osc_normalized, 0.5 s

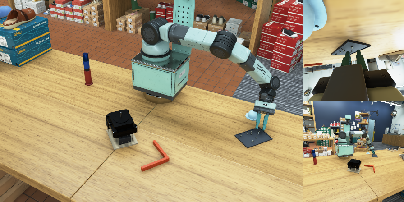R 72 579 37, 71 10 -69, -14 99 0, 20. Camera 1320 670 973, -72 -40 -57, -48 88 0

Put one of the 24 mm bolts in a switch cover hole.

[-0.020, -0.003, 0.013, 0.020, -0.204, -0.153, 0.49]
